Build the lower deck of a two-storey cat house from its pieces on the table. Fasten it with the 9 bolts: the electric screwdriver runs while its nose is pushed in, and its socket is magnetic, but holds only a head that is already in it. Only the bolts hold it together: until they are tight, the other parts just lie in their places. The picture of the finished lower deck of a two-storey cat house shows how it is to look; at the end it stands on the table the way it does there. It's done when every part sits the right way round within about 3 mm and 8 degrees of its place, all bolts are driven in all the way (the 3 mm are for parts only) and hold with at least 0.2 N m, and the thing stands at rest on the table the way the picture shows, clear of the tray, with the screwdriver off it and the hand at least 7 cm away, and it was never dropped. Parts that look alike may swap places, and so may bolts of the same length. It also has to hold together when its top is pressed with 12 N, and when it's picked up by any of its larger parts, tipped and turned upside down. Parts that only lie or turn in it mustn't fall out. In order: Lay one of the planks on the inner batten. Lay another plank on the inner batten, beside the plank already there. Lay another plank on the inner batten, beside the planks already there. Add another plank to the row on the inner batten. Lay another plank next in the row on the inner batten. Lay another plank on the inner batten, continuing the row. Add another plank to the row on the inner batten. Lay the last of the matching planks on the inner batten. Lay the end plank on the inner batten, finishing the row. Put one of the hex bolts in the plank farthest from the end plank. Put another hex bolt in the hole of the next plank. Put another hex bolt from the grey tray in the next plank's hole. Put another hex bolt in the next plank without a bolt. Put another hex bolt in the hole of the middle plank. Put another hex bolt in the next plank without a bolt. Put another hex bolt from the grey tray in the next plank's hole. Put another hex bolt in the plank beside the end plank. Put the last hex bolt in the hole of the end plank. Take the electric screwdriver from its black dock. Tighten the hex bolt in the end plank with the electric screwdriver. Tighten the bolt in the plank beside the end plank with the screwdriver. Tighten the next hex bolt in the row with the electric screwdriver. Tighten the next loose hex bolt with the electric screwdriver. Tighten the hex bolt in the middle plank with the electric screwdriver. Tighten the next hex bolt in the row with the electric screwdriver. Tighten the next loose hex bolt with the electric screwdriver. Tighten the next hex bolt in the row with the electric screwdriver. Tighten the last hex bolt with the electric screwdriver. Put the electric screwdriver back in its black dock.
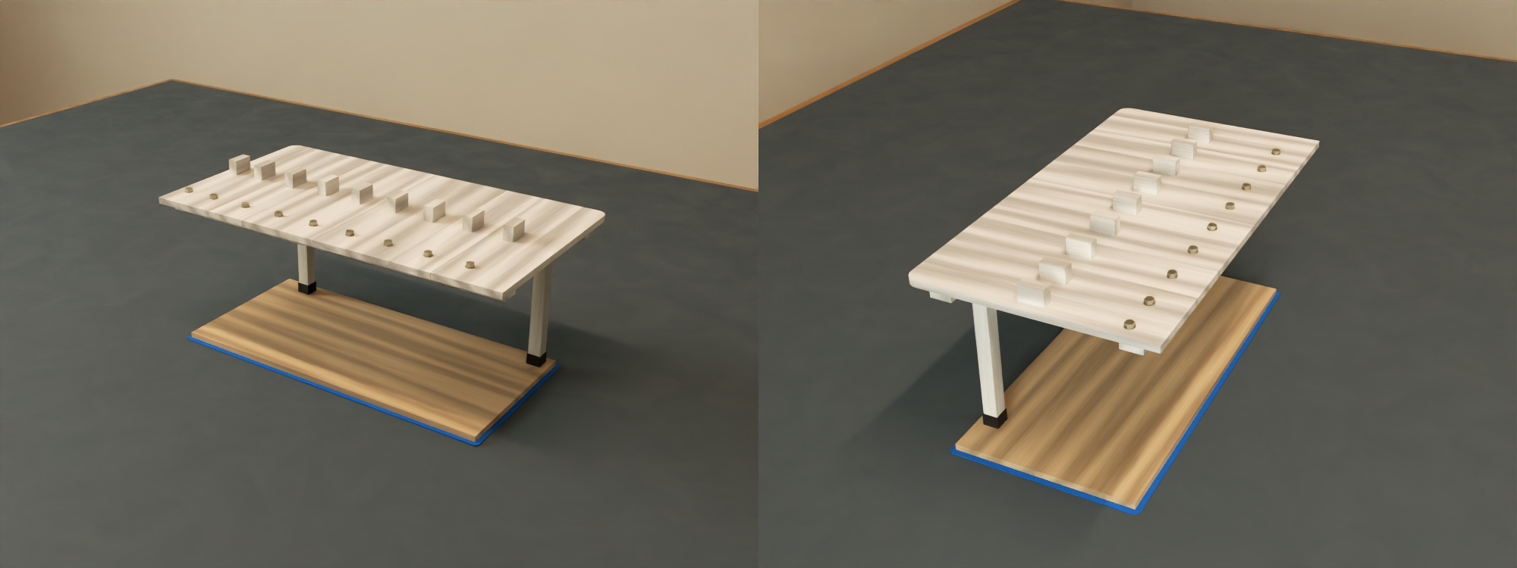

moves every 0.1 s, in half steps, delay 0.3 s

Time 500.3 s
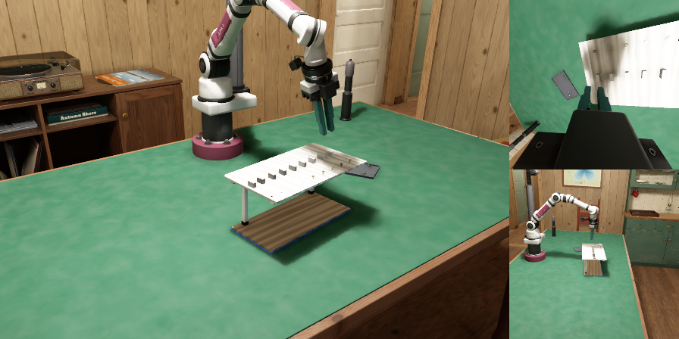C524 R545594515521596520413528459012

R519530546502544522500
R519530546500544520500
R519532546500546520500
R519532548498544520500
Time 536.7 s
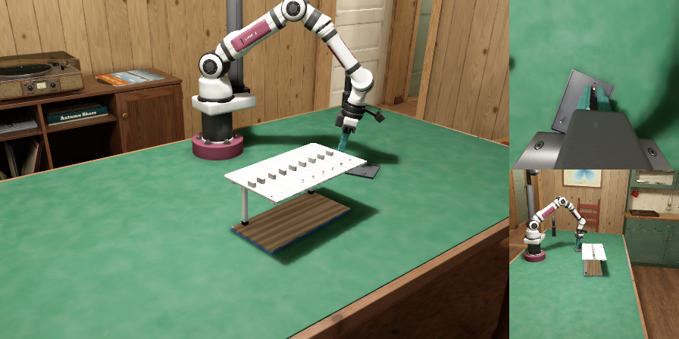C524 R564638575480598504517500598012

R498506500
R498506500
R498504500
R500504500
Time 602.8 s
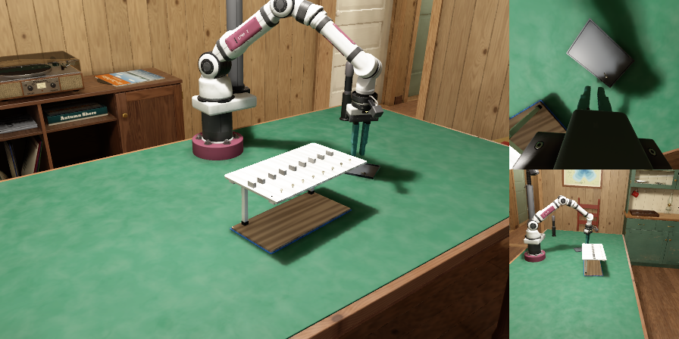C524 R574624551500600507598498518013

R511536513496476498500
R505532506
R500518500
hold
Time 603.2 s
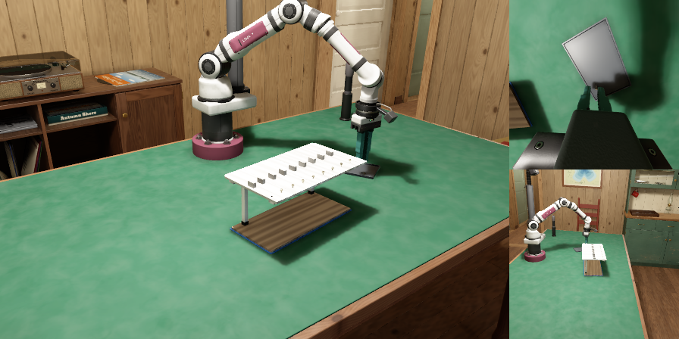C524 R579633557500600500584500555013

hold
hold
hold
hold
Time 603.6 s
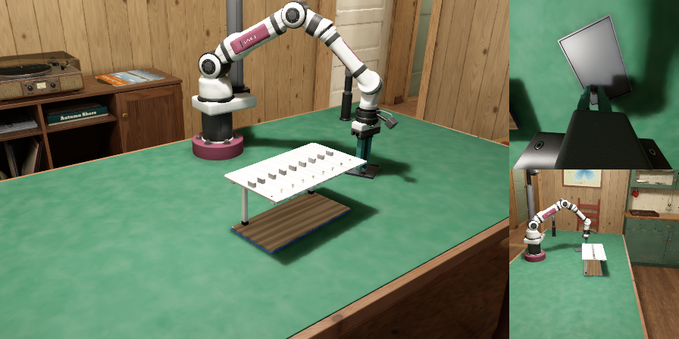C524 R579638558500600500581500558013

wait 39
R500502500500492500496
R500506498500478500500
R500508498500474500500
R500506498
R500506500
R500506500
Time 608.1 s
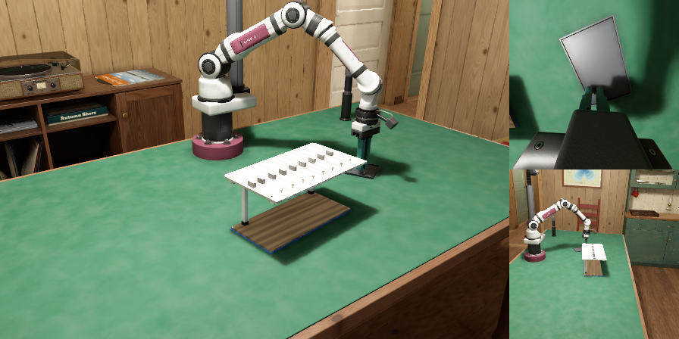C524 R579638558500600500577500563008

R500506500
R500506500
R500506500
R500506500
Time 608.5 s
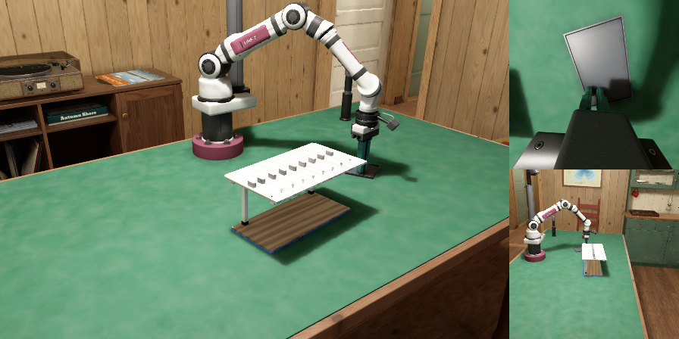C524 R579640558500600500573500568008

hold
hold
R500500500500498500492
hold
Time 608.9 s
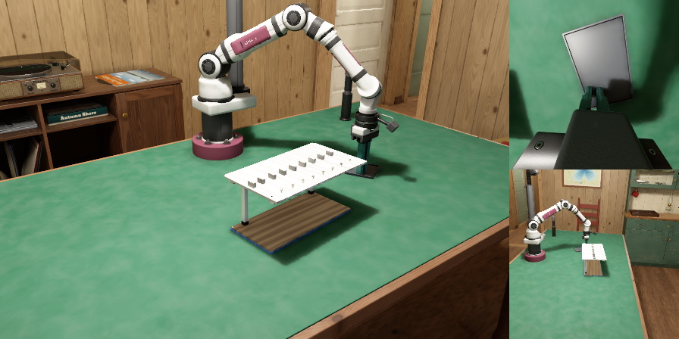C524 R579641558500600500573500568008

R500500500500500500500
hold
hold
hold
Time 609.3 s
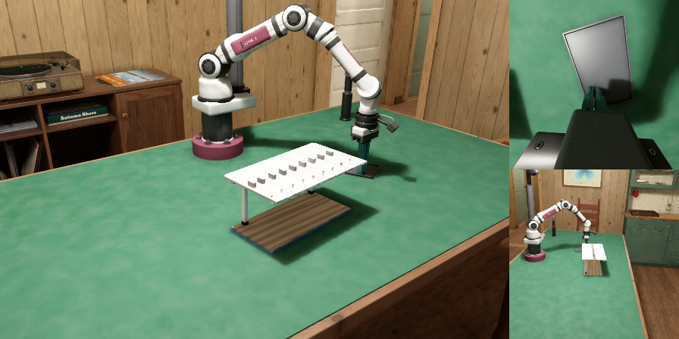C524 R579641558500600500573500569002

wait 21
R500490500500502500500
R500478502500508500500
R505478506500526500500
R509488511500550500500
R510496515500564500500
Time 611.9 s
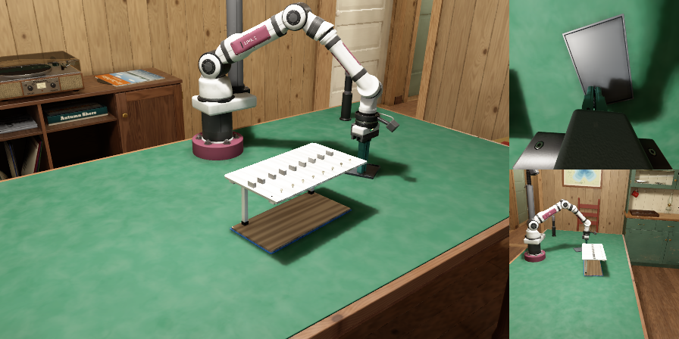C524 R579640558500600500574500568002

R510502515500564500500
R507510509500544500500
R504522504500520500500
R502520502502506498500
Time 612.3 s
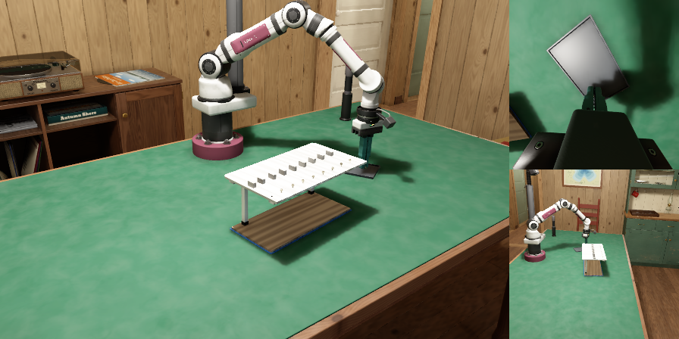C524 R580637560500600499593500537002

R500512500
R500504500500500500500
R500502500498500500514
R500502500500500500507
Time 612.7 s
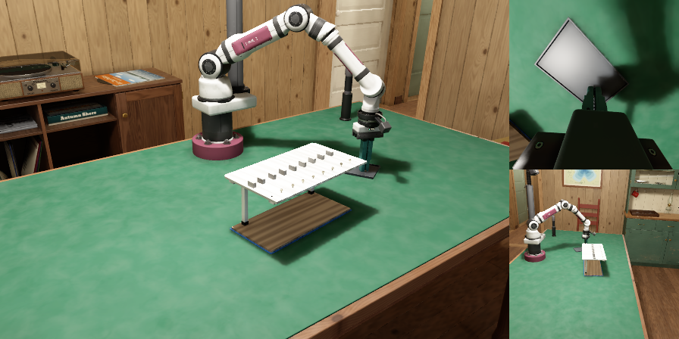C524 R581641561501600500597499523002

hold
hold
hold
hold
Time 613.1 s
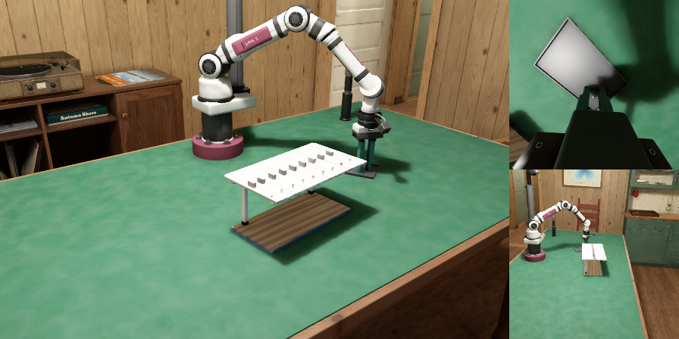C524 R581641561500600500597500523016

R500500500
R500490500
R500480498502500502500
R501478492511502505500
R502484486523502508505
R504494483527500507500
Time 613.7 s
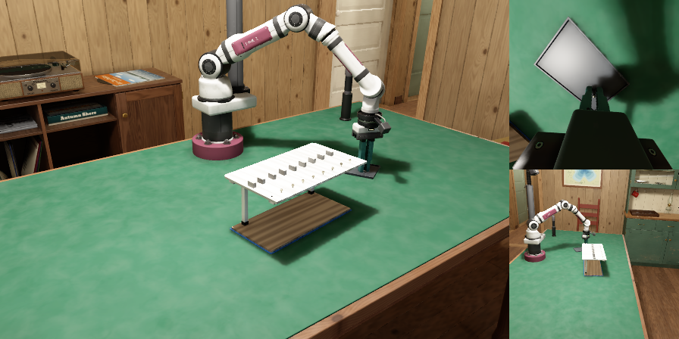C524 R581640561500600500597500523008

R505502487525498503500
R503504492516498502500
hold
hold
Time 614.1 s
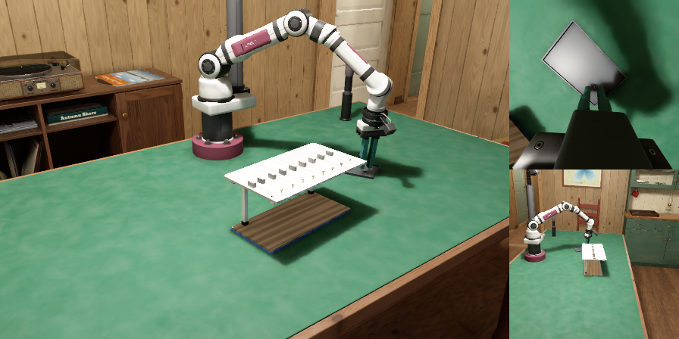C524 R582637558496599513597501522013

hold
hold
hold
hold
hold
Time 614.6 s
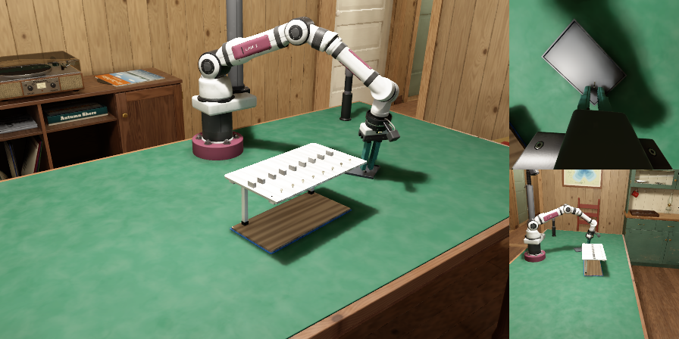C524 R582637557495598520597500523013

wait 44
R500502500
R500506500500502500500
R500508500
R500508502
R500506502
R498506502
R498506502
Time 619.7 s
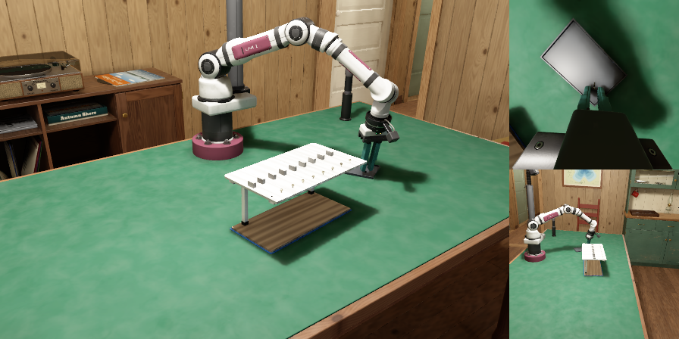C524 R582638557495598520597500522013

R500506500
R500506500
hold
hold
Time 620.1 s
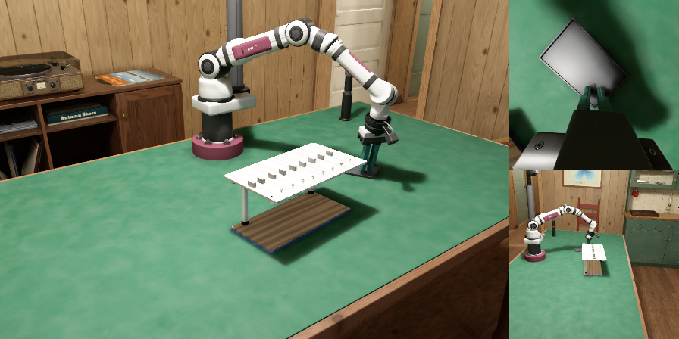C524 R582640558495598520597500522013

R502500500500500500487
hold
R500500500
hold
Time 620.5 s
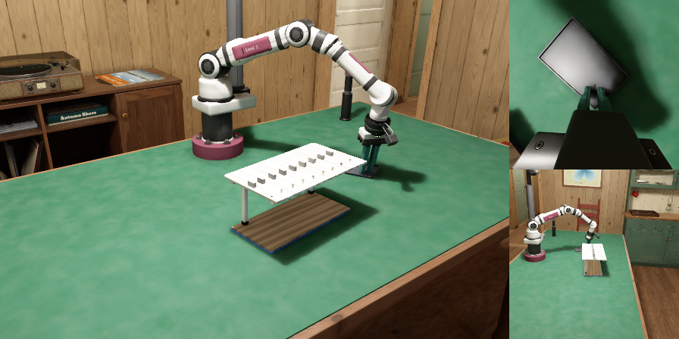C524 R582641558495598520597500522013

hold
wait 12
R500496500
R500480498
R497462492498502502500
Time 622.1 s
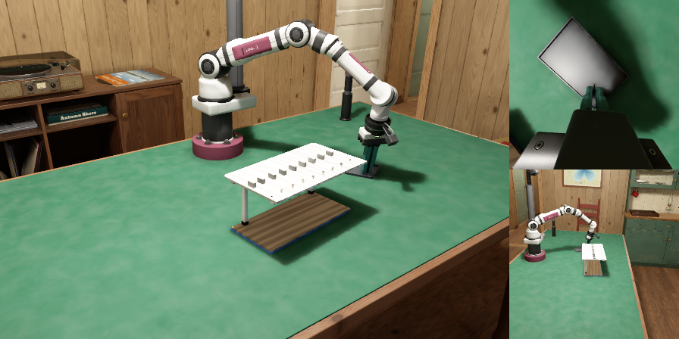C524 R582641558495598520597500522006

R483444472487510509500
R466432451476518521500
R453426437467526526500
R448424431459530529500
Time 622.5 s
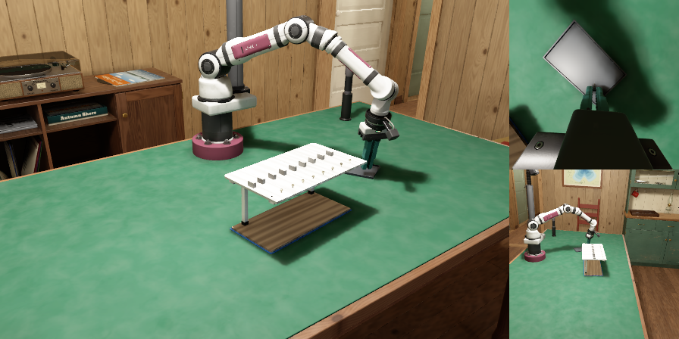C524 R582635557495598519598501521006

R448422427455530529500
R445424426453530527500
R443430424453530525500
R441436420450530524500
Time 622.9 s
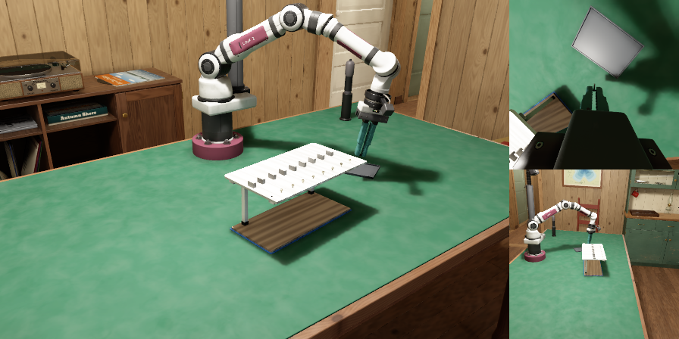C524 R572620544480598497598520500006

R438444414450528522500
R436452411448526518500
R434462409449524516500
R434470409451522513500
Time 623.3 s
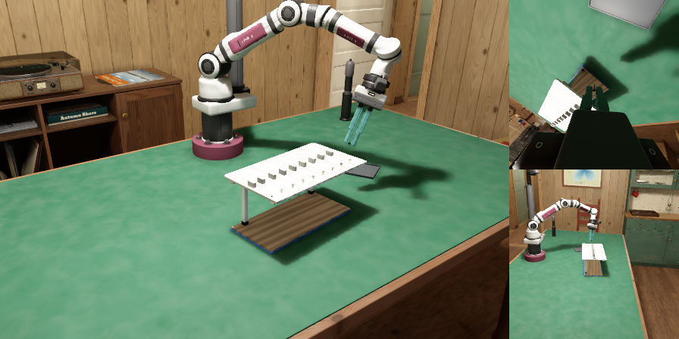C524 R560606528461588473590531471007

R431482407453518511500
R431490407455516509500
R431494407457514509500
R434496409461510508500
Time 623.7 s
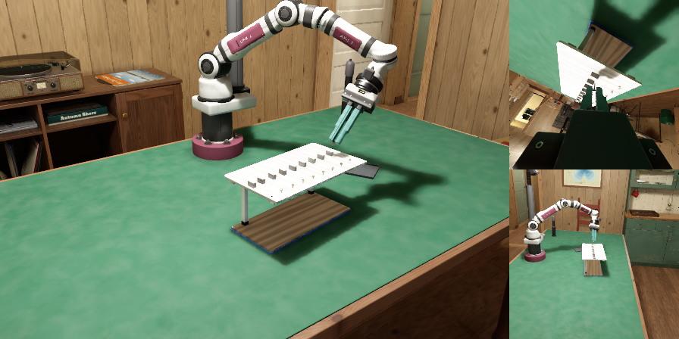C524 R545598506446568451580524444006

R435498409466508506500
R437498408470506503500
R435500409476504503500
R436502411480502502500
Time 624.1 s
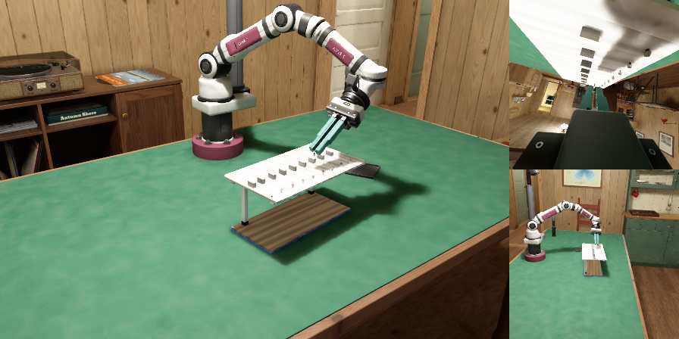C524 R531597488438551441573511433006

R438506412486500502500
R440510414488500501500
R447514423
R457518440494498501500
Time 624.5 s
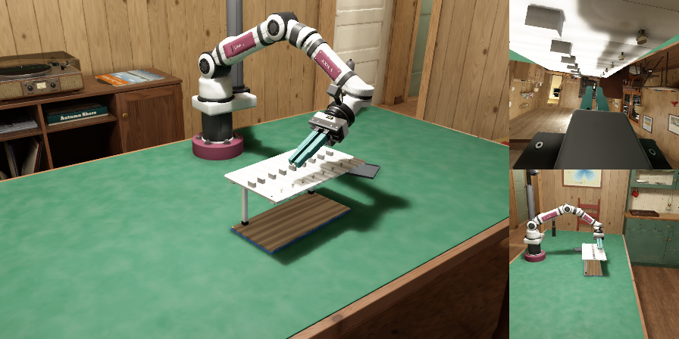C524 R519597472435542436571503430006

R474524465
R490528485
R500520496
hold
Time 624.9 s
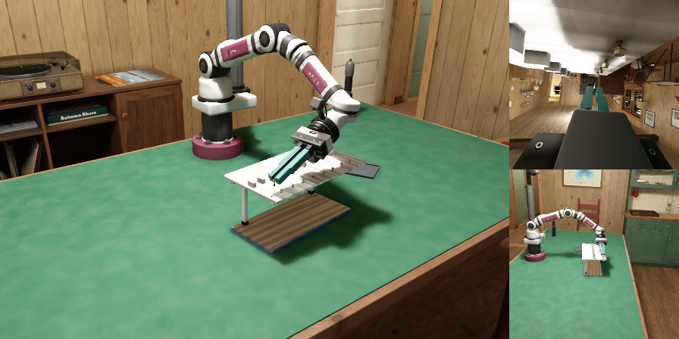C524 R509600457435539435571500429006

hold
hold
hold
hold
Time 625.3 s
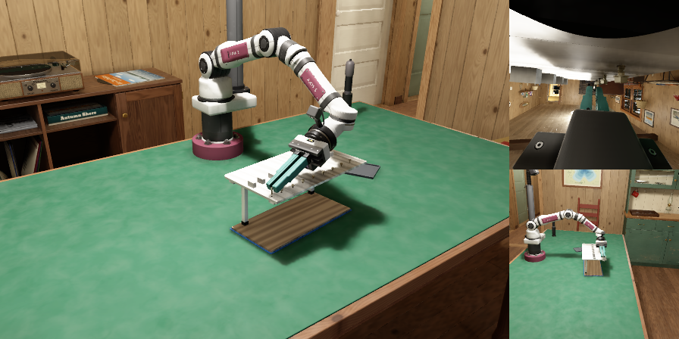C524 R509603457435538434571500430006

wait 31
R500502500500500504500
R502502500503498506500
R502504500504498504500
R500506502502498502500
R500506500
R500504500
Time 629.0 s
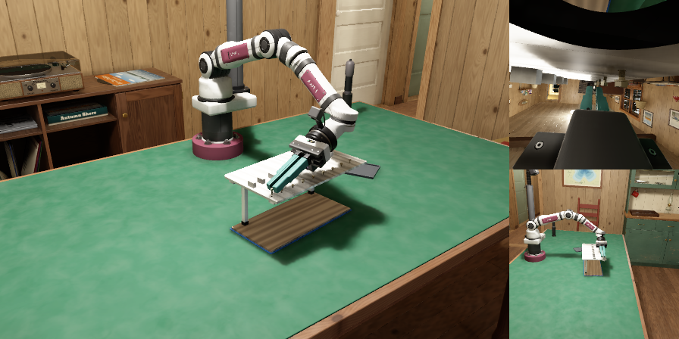C524 R509604457435537434572502430006

R500504500
R500506500
hold
hold
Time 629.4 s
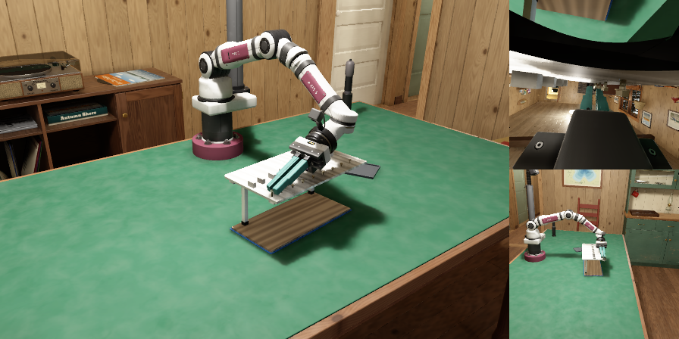C524 R509605457435537434572503431006

hold
hold
hold
hold
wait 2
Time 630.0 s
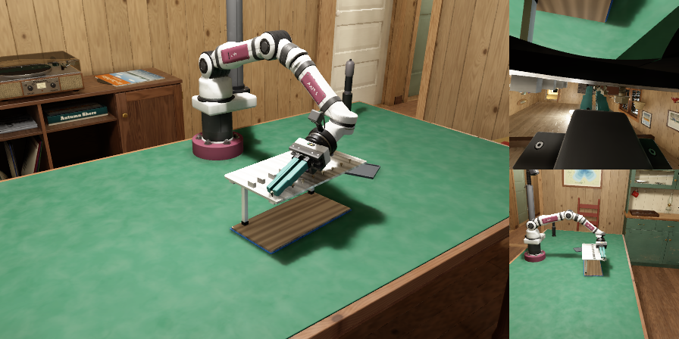C524 R509605457435538434572503431006

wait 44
R500502500
R500504500500500500514
R500502500500500500506
hold
R500500500
R502494504502500500500
R507478511
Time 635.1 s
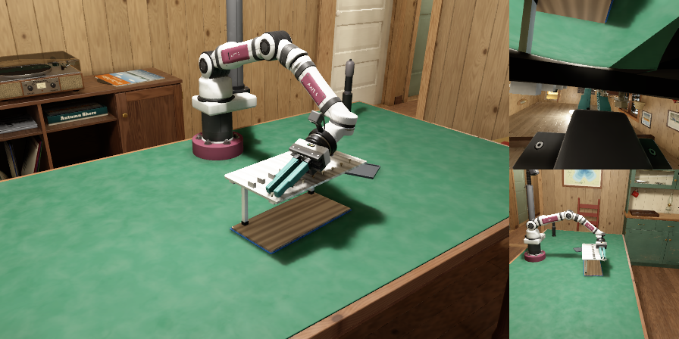C524 R509606457435538434572503431018

R518472532504498496500
R529480563509498491500
R536490589517498488500
R540494602519496486500
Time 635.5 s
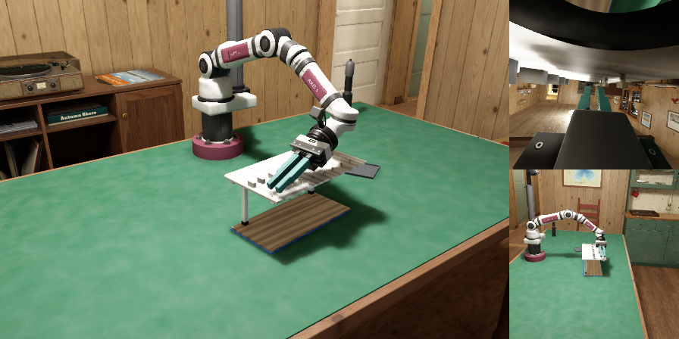C524 R510603458435538434572503431012

R540498606521496486540
R540500606521496486540
R540500608523496485540
R538500606523496485539
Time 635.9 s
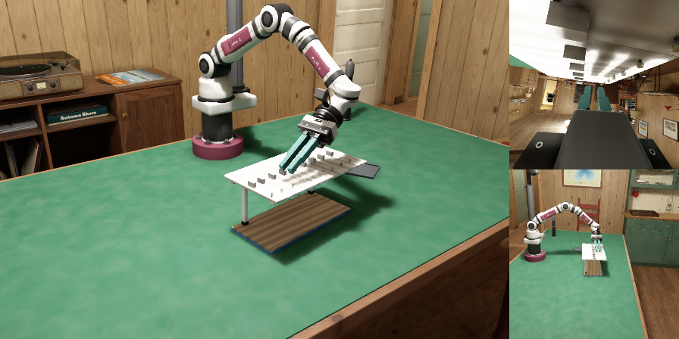C524 R518601477442550436575503434012

R538500606525496485500
R538500606525496485500
R540498608525494485500
R542500608525492487500
